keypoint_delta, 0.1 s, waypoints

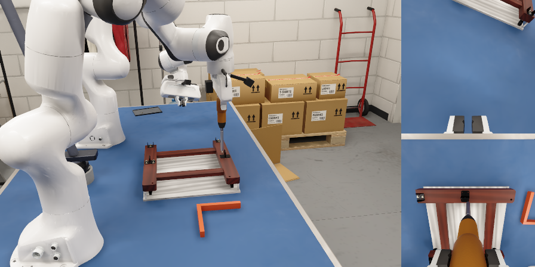R 61 359 1131, 3 100 0, 11 0 -99, 35. L -107 513 1632, 8 70 -71, -90 -25 -35, 8. Camera 618, -1 38 93, 100 3 0

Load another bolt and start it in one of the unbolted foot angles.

R500509500502499466495499536 L410490556491549561493549576
